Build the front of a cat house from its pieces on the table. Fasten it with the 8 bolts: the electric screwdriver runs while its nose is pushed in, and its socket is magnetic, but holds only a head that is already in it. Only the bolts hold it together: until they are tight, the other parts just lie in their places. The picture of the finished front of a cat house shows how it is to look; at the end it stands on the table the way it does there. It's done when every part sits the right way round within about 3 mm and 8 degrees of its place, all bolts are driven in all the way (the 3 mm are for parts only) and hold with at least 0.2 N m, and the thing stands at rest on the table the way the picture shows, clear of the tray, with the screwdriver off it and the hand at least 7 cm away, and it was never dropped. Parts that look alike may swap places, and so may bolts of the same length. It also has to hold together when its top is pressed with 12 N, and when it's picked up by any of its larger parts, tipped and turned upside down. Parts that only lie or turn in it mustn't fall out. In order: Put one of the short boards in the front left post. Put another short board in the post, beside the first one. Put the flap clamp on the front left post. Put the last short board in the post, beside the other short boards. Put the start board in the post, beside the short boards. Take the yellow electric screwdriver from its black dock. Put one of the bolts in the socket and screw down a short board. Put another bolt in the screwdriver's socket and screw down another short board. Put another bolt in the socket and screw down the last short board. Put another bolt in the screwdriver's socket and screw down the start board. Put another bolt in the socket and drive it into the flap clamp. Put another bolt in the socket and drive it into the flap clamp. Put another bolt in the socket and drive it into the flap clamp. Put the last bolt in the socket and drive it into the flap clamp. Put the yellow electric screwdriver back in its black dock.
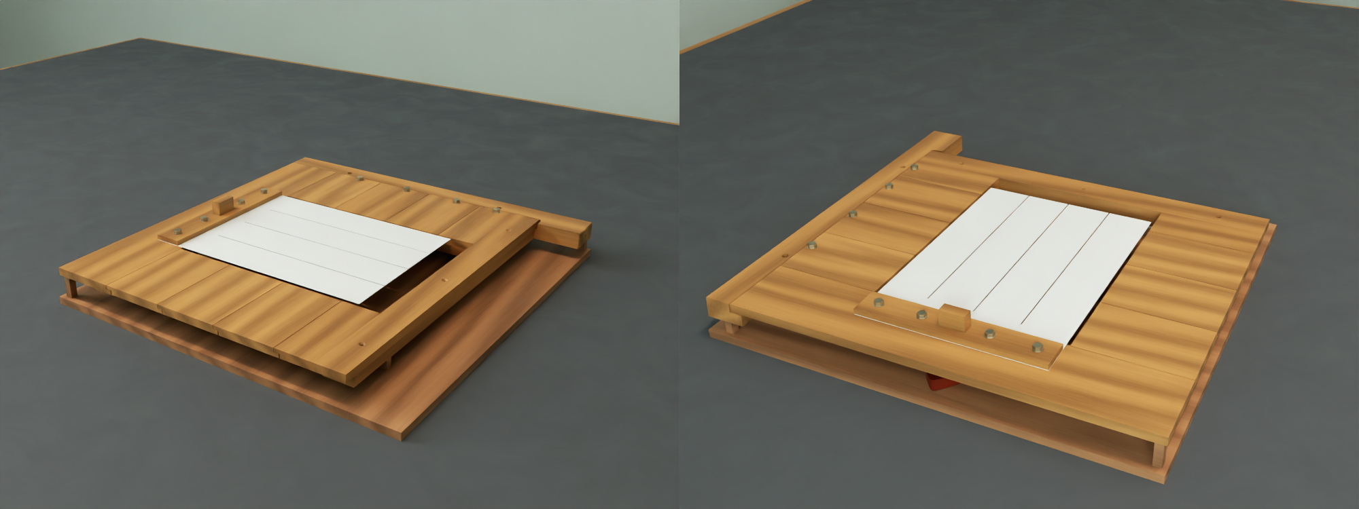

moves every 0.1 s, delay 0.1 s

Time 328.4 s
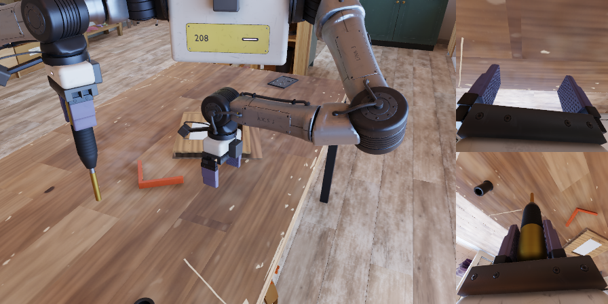C531 R432574400500600499438501579036e366544448 L496634444500600500549501587094e567583407

R494495510 L488512529500492500500
R498497503 L490508518500495500500
L494504507
L498502502
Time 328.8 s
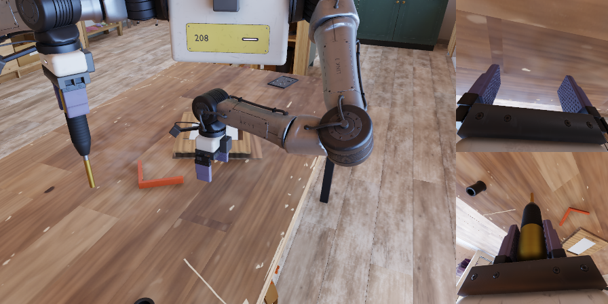C531 R430573404500600499438501579036e365544451 L491639455500600499540501592094e559591411

hold
hold
R500499500
hold
B499500500
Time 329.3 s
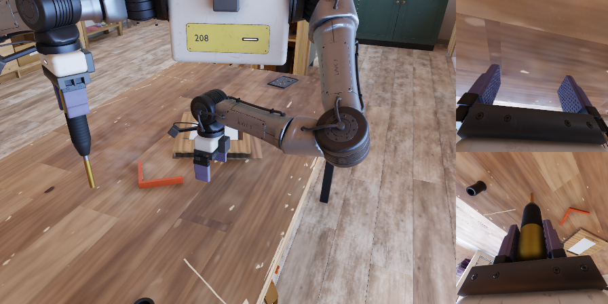C531 R430573404500600499438501579036e365544451 L490639455500600499540501592094e559591411

B496501499
B491503499
B486504498
B481505497
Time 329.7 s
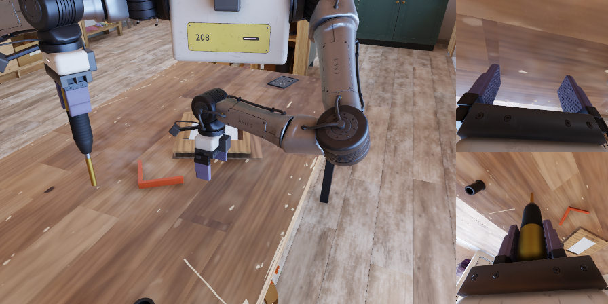C531 R431573408500600499438501579036e366544455 L492639458500600499540501592094e560591414

B477507497
B473508496
B469509495
B465510495
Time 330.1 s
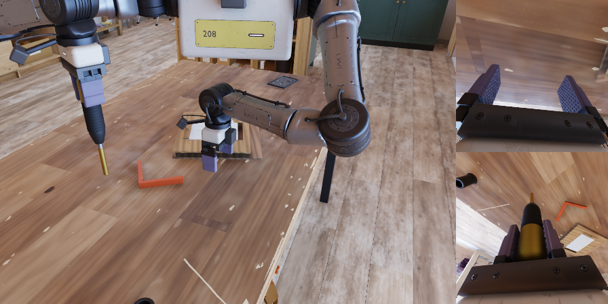C531 R435573420500600499439501580036e370544468 L496639470500600499541501591094e564591425

B460511495
B456512494
B453513493
B450514492
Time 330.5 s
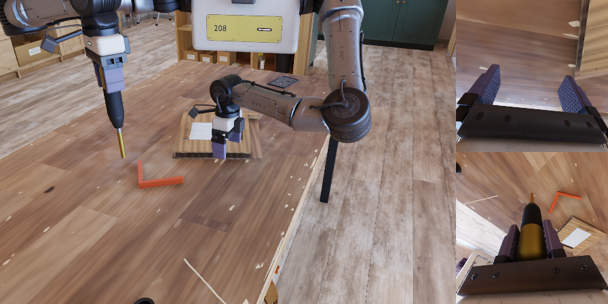C531 R441573440500600499441501581036e377544488 L503639488500600499543501590094e570591442

B446514492
B443514492
B440515492
B437515491
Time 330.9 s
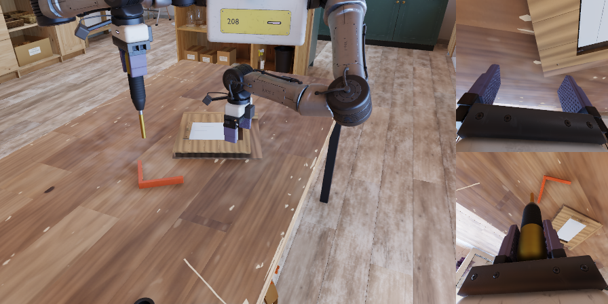C531 R448573465500600499443501582036e386544516 L511639512500600499545501589094e578591464

B435515490
B433515490
B431515490
B430515490
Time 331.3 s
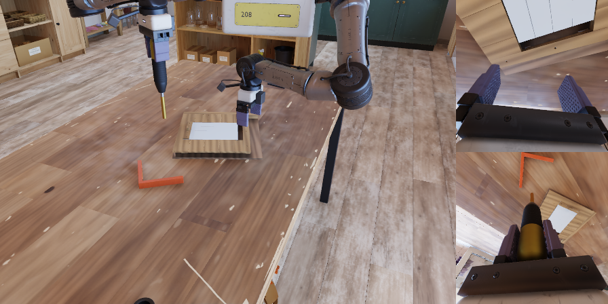C531 R457573496500600499445501584036e396544548 L522639541500600499548501588094e587591491

B429514490
B428513490
B427513490
B428513490
